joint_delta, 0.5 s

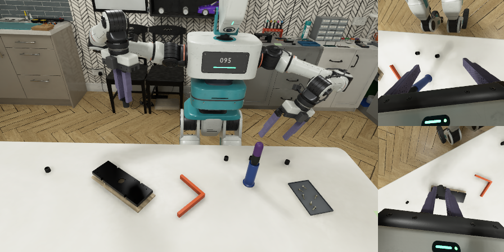R joints 140 74 -110 106 -69 113 -111, 360 -399 316, 0 -1 -100, 58 81 0, 25. L joints 68 64 -61 118 103 -91 67, 365 205 149, -11 -34 -93, -24 92 -30, 128. Torso joints 311. Base. Camera 1098 -203 718, -81 5 -58, 3 100 4

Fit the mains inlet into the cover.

R502499501497502502500475 L666361291533432526573500 T497 B500500500
